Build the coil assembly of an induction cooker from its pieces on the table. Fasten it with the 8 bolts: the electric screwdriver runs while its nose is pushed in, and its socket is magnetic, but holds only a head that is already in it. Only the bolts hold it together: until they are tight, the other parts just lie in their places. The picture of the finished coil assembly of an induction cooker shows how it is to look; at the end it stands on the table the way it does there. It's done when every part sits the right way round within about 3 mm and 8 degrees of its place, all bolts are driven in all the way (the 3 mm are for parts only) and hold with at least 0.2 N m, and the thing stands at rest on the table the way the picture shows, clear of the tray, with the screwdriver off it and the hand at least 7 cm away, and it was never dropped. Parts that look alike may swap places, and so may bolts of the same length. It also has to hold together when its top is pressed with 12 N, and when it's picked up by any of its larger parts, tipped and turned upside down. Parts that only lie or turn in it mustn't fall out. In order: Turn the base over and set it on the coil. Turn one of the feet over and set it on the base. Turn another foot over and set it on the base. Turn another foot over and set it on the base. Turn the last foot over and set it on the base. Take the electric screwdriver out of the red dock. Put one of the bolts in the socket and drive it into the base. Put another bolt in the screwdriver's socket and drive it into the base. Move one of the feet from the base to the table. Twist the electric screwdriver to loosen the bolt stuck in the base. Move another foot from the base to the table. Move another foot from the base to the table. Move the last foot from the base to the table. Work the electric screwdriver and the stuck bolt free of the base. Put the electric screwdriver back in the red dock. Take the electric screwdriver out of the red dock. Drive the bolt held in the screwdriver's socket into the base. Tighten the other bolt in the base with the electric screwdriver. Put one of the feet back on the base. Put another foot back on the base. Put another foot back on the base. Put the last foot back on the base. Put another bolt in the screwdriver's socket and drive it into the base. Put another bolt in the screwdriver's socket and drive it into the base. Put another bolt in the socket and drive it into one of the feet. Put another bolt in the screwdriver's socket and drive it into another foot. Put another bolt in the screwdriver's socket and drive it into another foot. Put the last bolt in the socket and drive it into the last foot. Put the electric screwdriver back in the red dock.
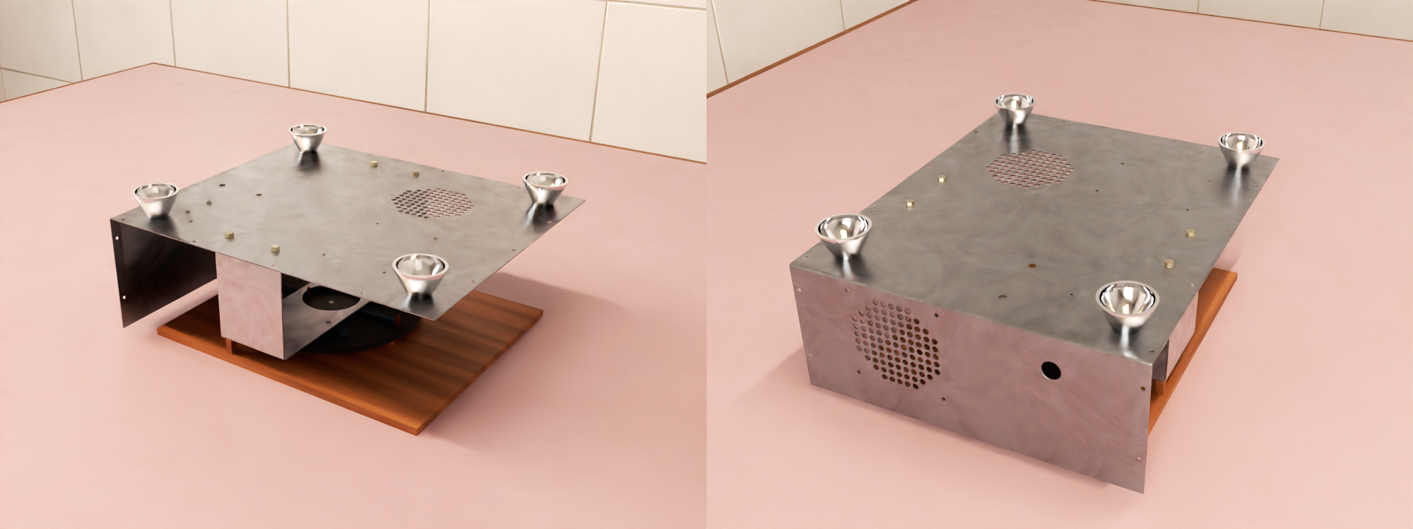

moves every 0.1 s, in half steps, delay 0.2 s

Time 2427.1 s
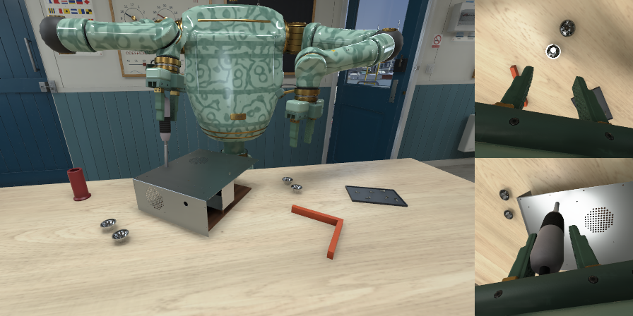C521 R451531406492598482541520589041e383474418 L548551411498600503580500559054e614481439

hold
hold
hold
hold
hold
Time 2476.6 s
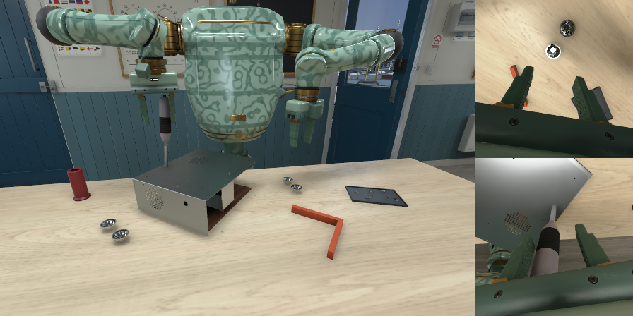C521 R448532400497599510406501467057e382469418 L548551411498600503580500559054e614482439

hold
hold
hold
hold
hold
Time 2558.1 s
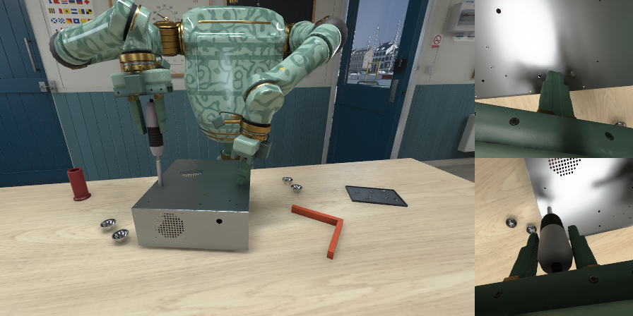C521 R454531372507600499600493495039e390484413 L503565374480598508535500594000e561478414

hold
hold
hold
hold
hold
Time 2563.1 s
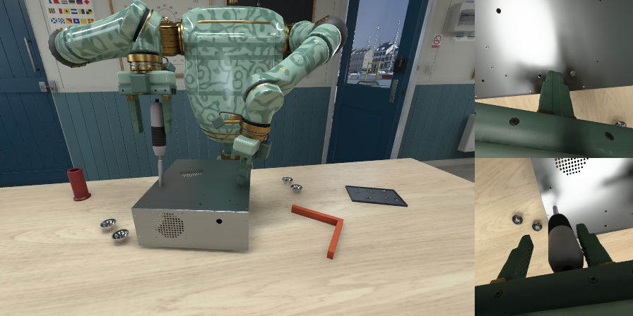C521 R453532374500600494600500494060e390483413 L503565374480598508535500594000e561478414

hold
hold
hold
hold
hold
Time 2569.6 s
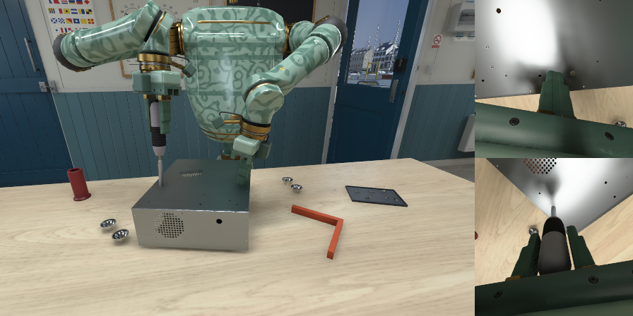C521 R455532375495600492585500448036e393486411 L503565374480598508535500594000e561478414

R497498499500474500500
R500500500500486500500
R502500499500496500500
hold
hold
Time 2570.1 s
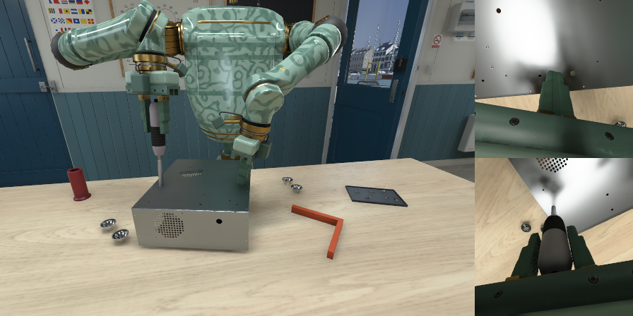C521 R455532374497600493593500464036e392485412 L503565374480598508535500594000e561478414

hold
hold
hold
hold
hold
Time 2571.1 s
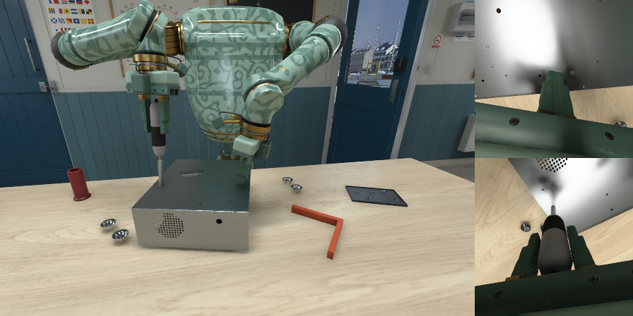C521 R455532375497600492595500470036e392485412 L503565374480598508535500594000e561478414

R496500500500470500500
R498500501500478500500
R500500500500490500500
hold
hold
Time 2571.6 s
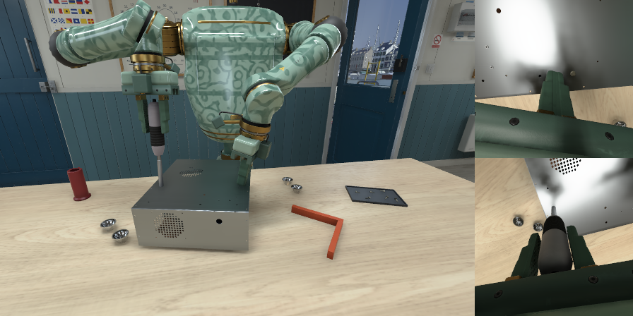C521 R454532375499600492599500488036e391483412 L503565374480598508535500594000e561478414

hold
hold
hold
hold
hold
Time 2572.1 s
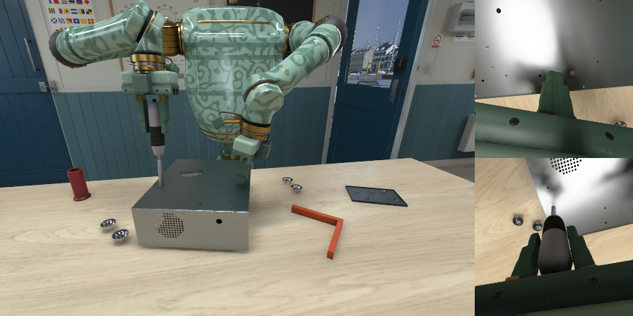C521 R454532375499600492599500488036e391483413 L503565374480598508535500594000e561478414

hold
hold
R500500500500496500500
R498500501500484500500
R497500502500474500500
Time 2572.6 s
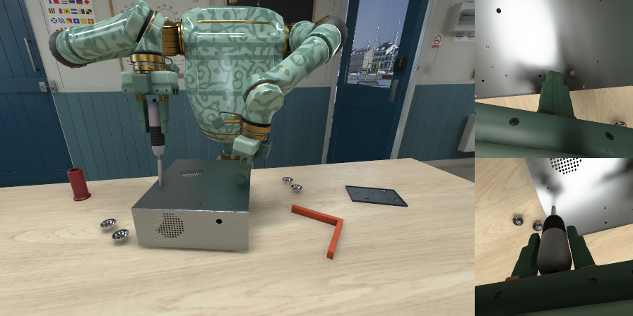C521 R454532375499600492599500489036e391483413 L503565374480598508535500594000e561478414

R496500500500470500500
R497500499500472500500
R499500498500484500500
hold
hold
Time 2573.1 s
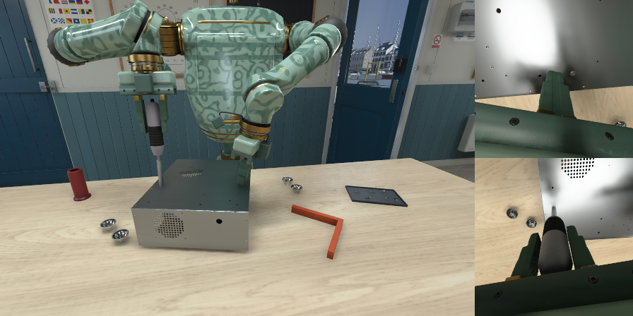C521 R453532375501600492599500512036e389482413 L503565374480598508535500594000e561478414

hold
hold
hold
hold
hold
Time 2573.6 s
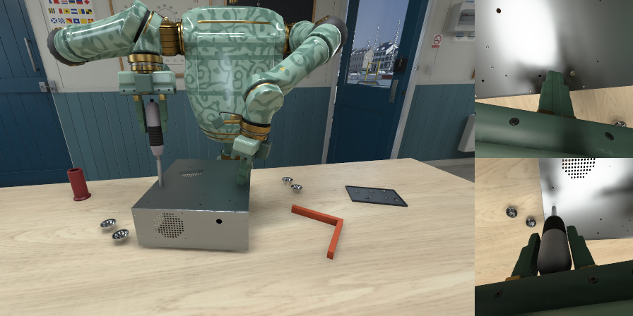C521 R453532375501600492599500512036e389482413 L503565374480598508535500594000e561478414

hold
hold
hold
R497500499500488500500
R497500499501474502500
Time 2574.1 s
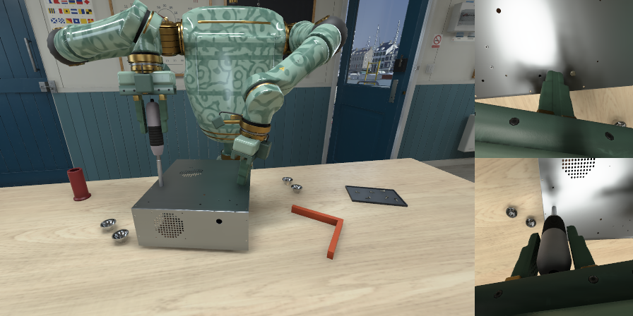C521 R453532375501600492599500514036e389482413 L503565374480598508535500594000e561478414

R496500498501468502500
R498500497500470500500
R497500499500482500500
R498500501500494500500
hold
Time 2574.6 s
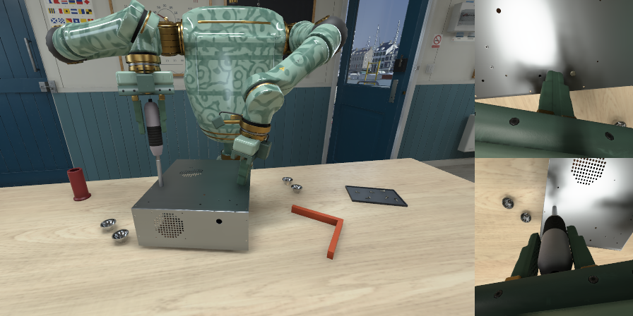C521 R452532375502600493593501536036e388481414 L503565374480598508535500594000e561478414

hold
hold
hold
hold
hold
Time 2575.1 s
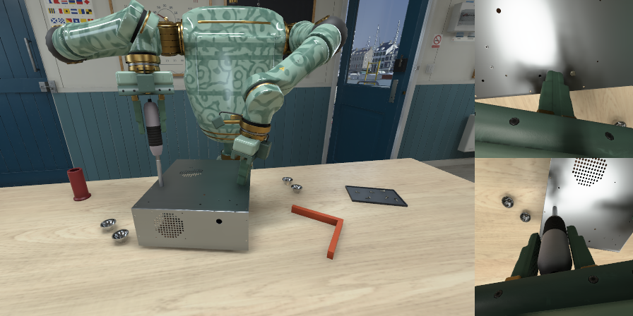C521 R452532375502600493593501536036e388481414 L503565374480598508535500594000e561478414

hold
hold
hold
R499500498500494500500
R499500498499480498500
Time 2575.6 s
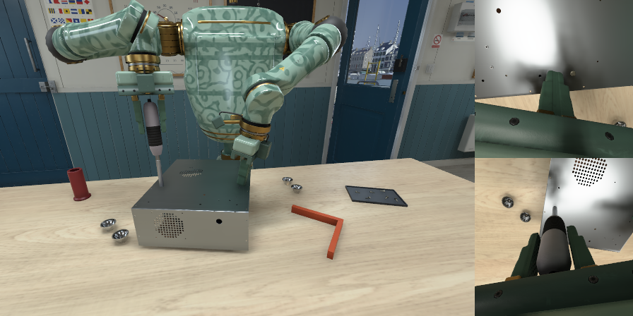C521 R452532375502600493593501536036e388481414 L503565374480598508535500594000e561478414

R499500498499470498500
R499500498500468500500
R499500498500474500500
hold
hold
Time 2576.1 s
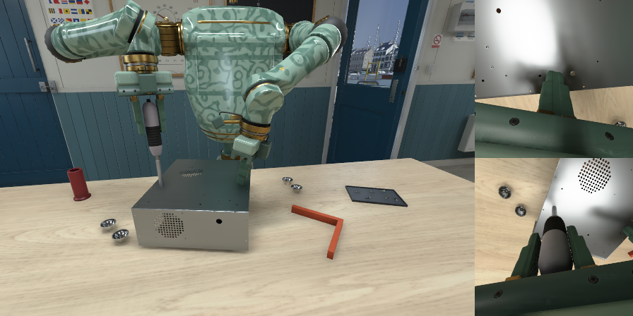C521 R452532374505600493582500557036e387480415 L503565374480598508535500594000e561478414

hold
hold
hold
hold
hold
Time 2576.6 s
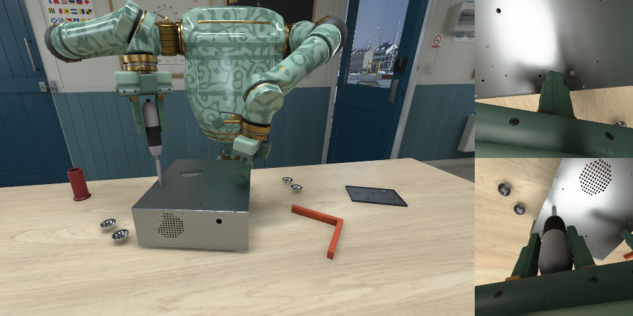C521 R452532374505600493582500557036e387480415 L503565374480598508535500594000e561478414

hold
hold
hold
R500500500500496500500
R497500499503484501500
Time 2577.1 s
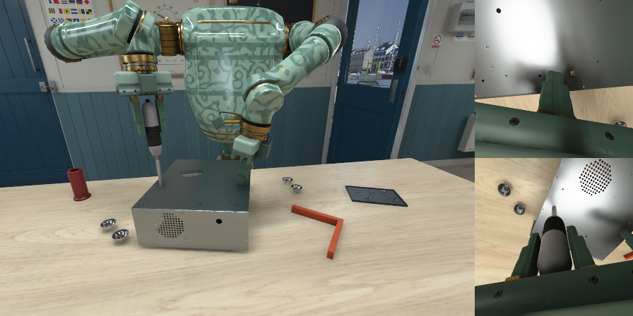C521 R452532374505600493582500558036e387480415 L503565374480598508535500594000e561478414

R496500498503474501500
R498500497500470500500
R498498497500472500500
R498498497500484500500
hold
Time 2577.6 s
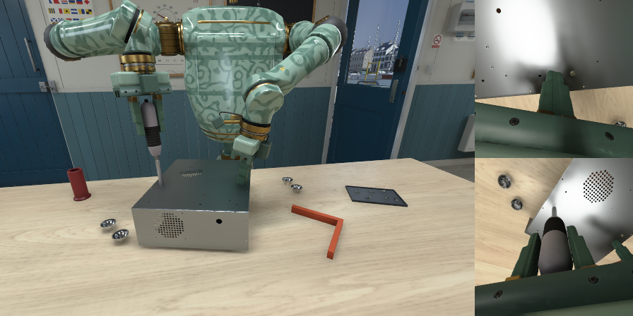C521 R452532374506600495567500574036e387479415 L503565374480598508535500594000e561478414

hold
R500500500500500500500
hold
hold
hold
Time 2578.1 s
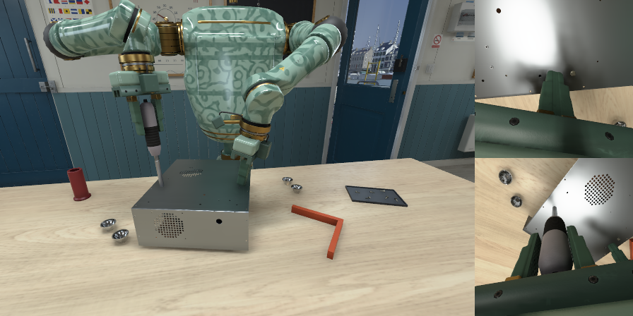C521 R451532374506600495565500576036e387479415 L503565374480598508535500594000e561478414

hold
hold
hold
hold
R500500500500498500500
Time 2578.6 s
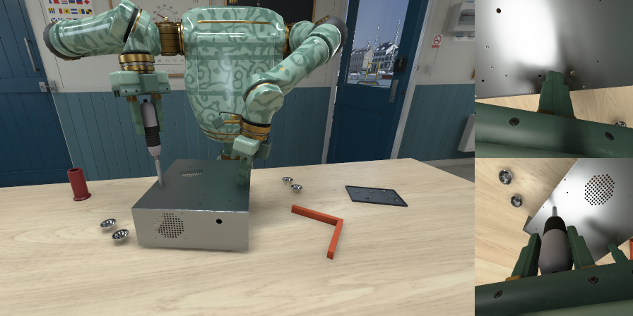C521 R451532374506600495565500576036e387479415 L503565374480598508535500594000e561478414

R499500498500486500500
R498500497500474500500
R498500497500470500500
R499500498500470500500
R499500498500482500500
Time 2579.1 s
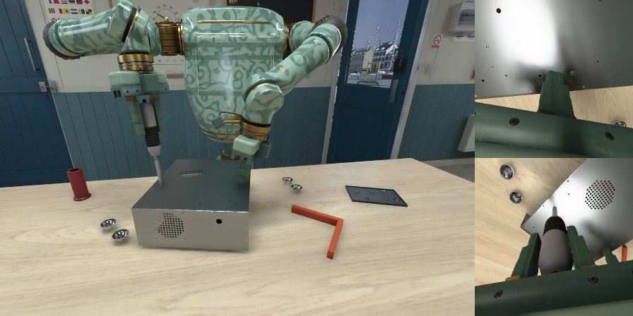C521 R451532374507600496552500585036e386478415 L503565374480598508535500594000e561478414

hold
hold
R500500500500500500500
hold
hold
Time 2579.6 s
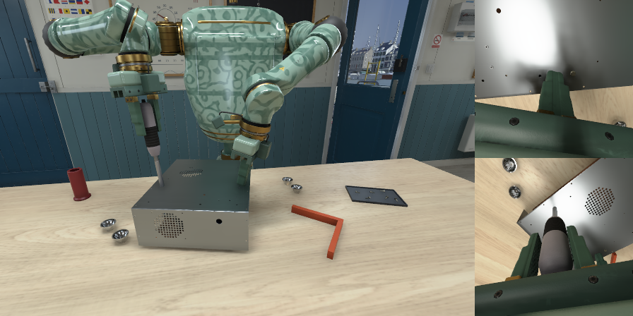C521 R451532373507600496545500589036e386477415 L503565374480598508535500594000e561478414

hold
hold
hold
hold
hold
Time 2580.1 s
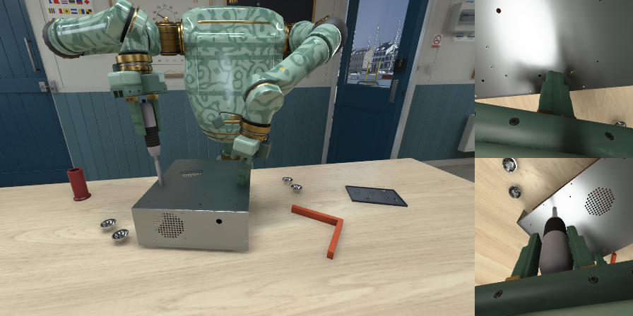C521 R451532373507600496545500589036e386477415 L503565374480598508535500594000e561478414

R499500498500490500500
R500500496500478500500
R500500496500470500500
R501500497500468500500
R499500498500478500500
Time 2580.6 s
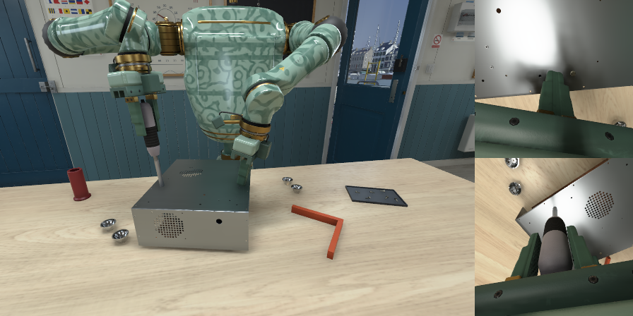C521 R451532373507600497532500595036e387477415 L503565374480598508535500594000e561478414

hold
hold
hold
hold
hold
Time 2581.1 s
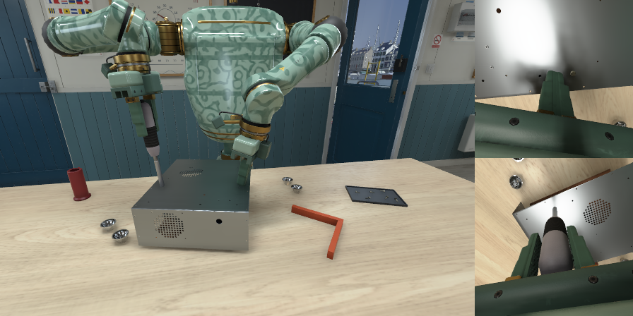C521 R451532373508600498523500597036e387476415 L503565374480598508535500594000e561478414

hold
hold
hold
hold
hold
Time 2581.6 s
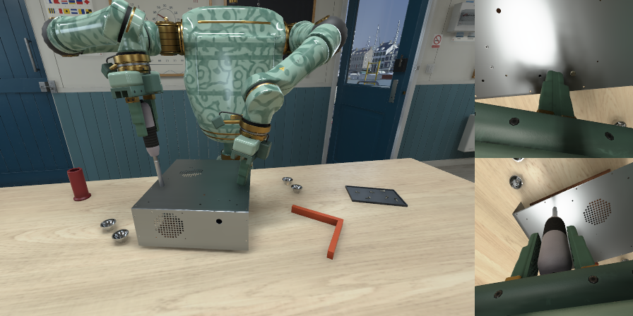C521 R451532373508600498523500597036e387476415 L503565374480598508535500594000e561478414

hold
hold
hold
hold
hold
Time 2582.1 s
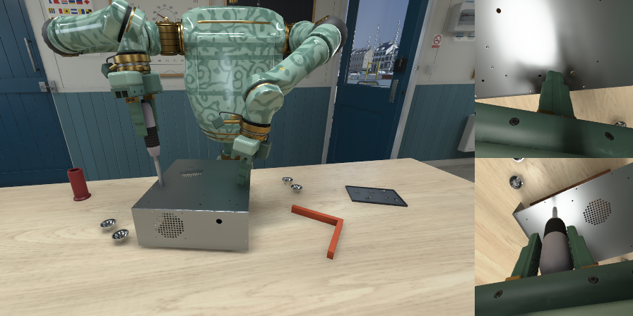C521 R451532373508600498523500597036e387476415 L503565374480598508535500594000e561478414

hold
hold
hold
hold
hold
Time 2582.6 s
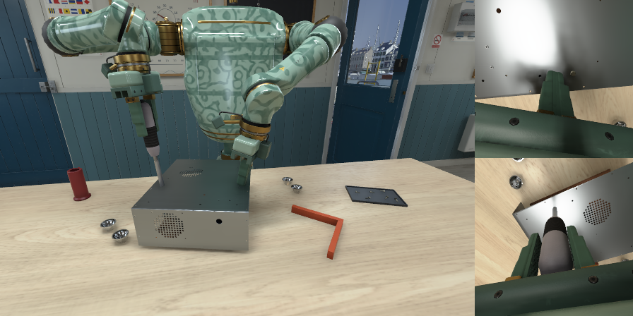C521 R451532373508600498523500597036e387476415 L503565374480598508535500594000e561478414

hold
hold
hold
hold
hold
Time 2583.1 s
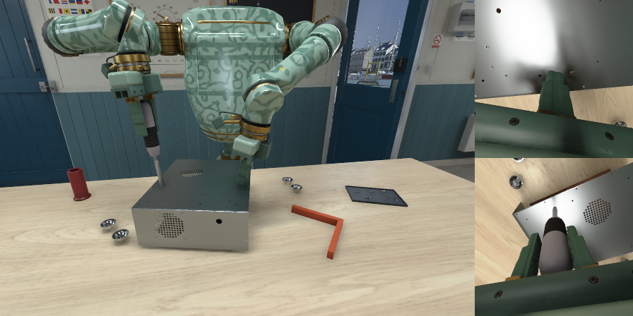C521 R451532373508600498523500597036e387476415 L503565374480598508535500594000e561478414

hold
hold
hold
hold
hold
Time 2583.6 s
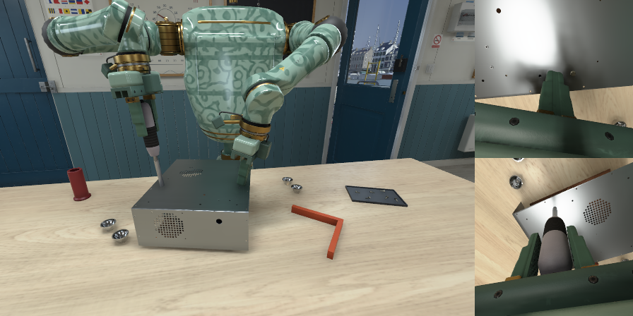C521 R451532373508600498523500597036e387476415 L503565374480598508535500594000e561478414

hold
hold
hold
hold
hold
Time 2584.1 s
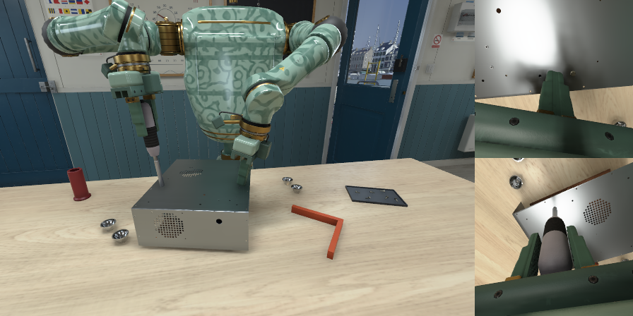C521 R451532373508600498523500597036e387476415 L503565374480598508535500594000e561478414

hold
hold
hold
hold
hold
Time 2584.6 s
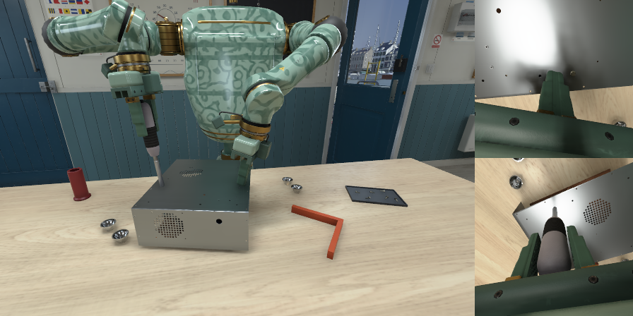C521 R451532373508600498523500597036e387476415 L503565374480598508535500594000e561478414

R502500499502504499520
R502500499502518499500
R503500501502530499500
R501500502503536498500
R501502502503536498500
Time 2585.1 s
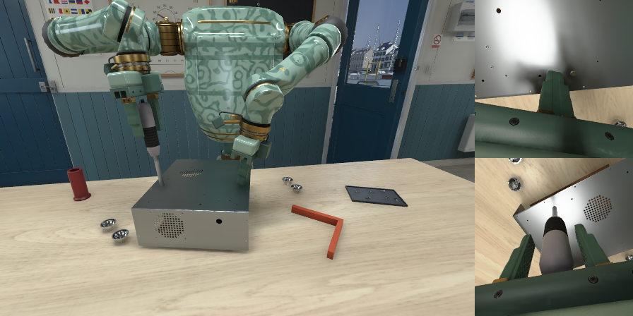C521 R451532373508600498535499594056e387477415 L503565374480598508535500594000e561478414

R500502500503536498500
R500500500503536498500
R500500500503536498500
R501502502503534498500
R502502499503534498500
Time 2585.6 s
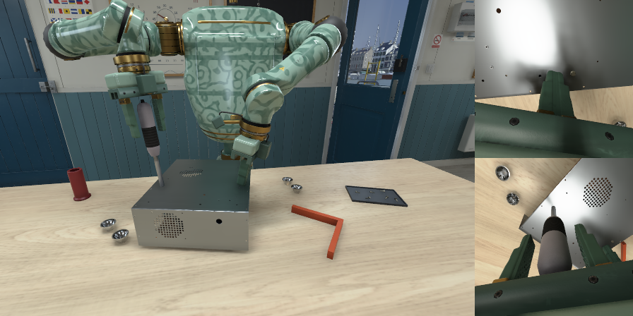C521 R451532373510600498565495576056e386479415 L503565374480598508535500594000e561478414

R502502499504536500500
R500502500503536501500
R499500498502536499500
R499500498503536498500
R500502500504536500500
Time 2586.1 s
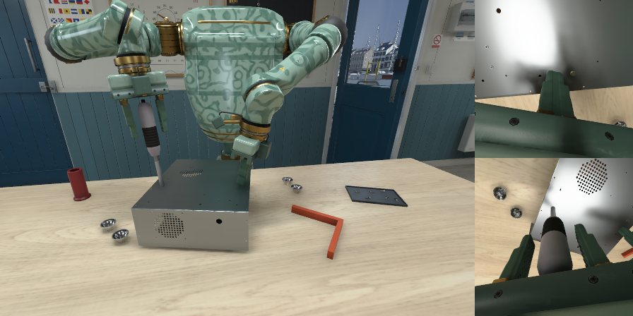C521 R451532373510599498587492549056e386481415 L503565374480598508535500594000e561478414

R502500499504536500500
R502500499503534501500
R500500500503534501500
R500498500503536498500
R500498500503536498500
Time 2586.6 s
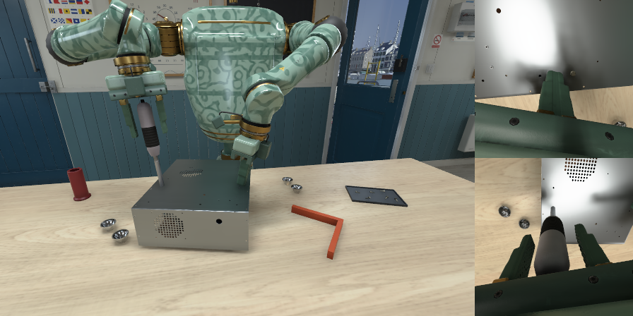C521 R451532373510600498599491513056e387482415 L503565374480598508535500594000e561478414

R501500502503530501500
R503500501502516499500
hold
R500500500500500500500
hold
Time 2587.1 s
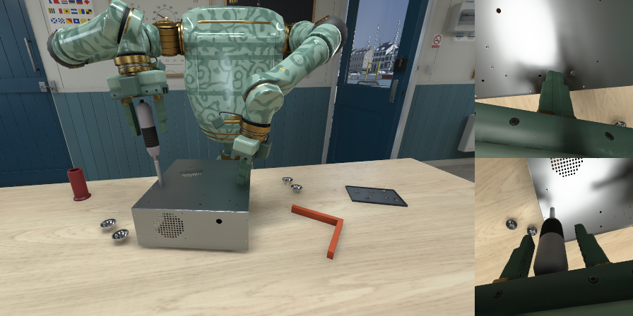C521 R452532373510599498599490494056e387484416 L503565374480598508535500594000e561478414

hold
hold
R499500498
L498510501
hold
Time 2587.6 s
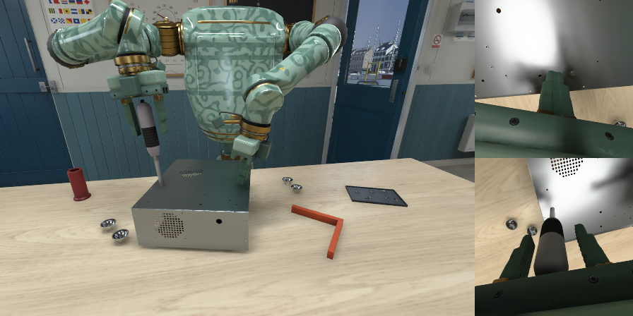C521 R452532373510599498599490495056e387484416 L503565374480598508535500594000e561478414

L498512501
L498514501
hold
hold
hold
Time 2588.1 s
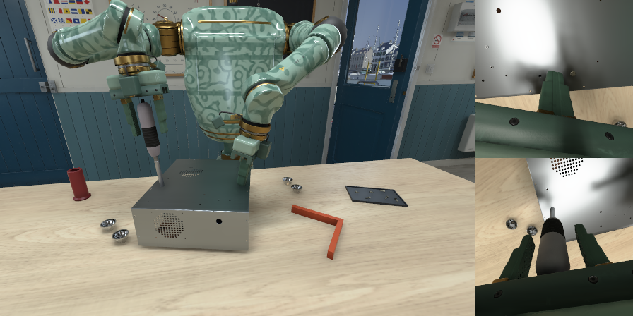C521 R452532373510599498599490495056e387484416 L503565374480598507535500594000e561478414

hold
hold
hold
hold
hold
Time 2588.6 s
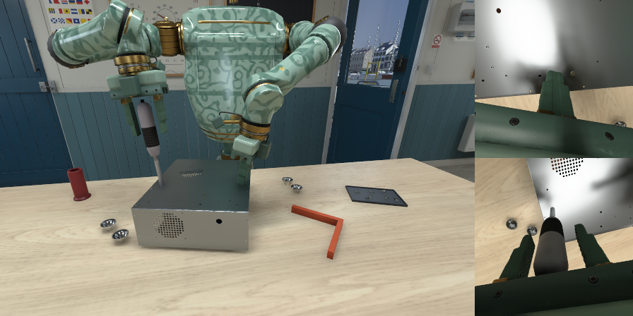C521 R452532373510599498599490495056e387484416 L503565374480598508535500594000e561478414

hold
hold
hold
hold
hold
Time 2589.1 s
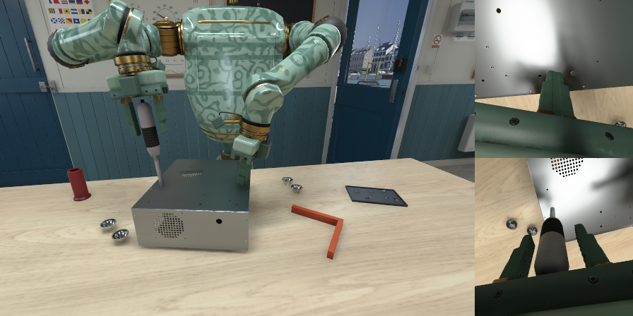C521 R452532373510599498599490495056e387484416 L503565374480598508535500594000e561478414

hold
hold
hold
hold
hold
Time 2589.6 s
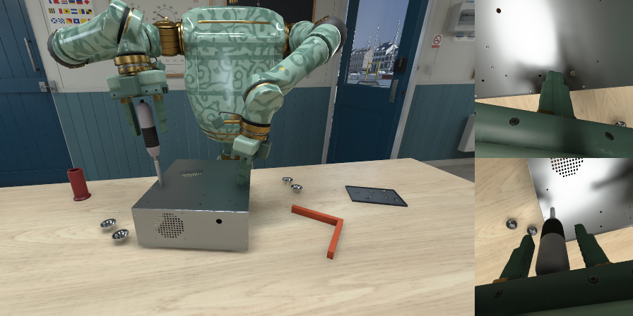C521 R452532373510599498599490495056e387484416 L503565374480598508535500594000e561478414

hold
hold
hold
hold
hold
